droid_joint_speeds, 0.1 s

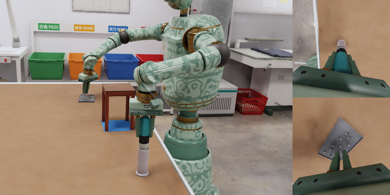R joints 88 40 -109 76 -124 74 -113, 569 -310 47, 13 -13 -98, 70 72 0, 10. L joints 87 86 -92 78 -116 93 46, 393 624 157, 0 0 -100, 99 -13 0, 34. Torso joints 316. Base. Camera 620 1620 588, -21 -94 -28, -98 21 5

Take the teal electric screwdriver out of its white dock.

[0.00, 0.00, 0.00, 0.00, 0.00, 0.00, 0.00, 0.91, 0.02, -0.01, 0.02, 0.00, -0.03, 0.05, -0.02, 1.00, 0.000, 0.000, 0.000, 0.00]
